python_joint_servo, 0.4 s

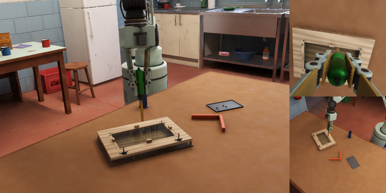R joints 111 29 105 1 37 -26, -236 -725 190, -4 -15 -99, 100 6 -5, 31. Torso joints 5. Base. Camera -535 -1809 574, 26 90 -35, 95 -30 -5
arm.servo_j([1.931, 0.504, 1.841, 0.024, 0.640, -0.446])
arm.gripper.move(0.031)
torso.move(0.005)
base.move(0.000, 0.000, 0.000)

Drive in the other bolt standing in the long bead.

arm.servo_j([1.848, 0.436, 1.991, 0.062, 0.478, -0.393])
arm.gripper.move(0.020)
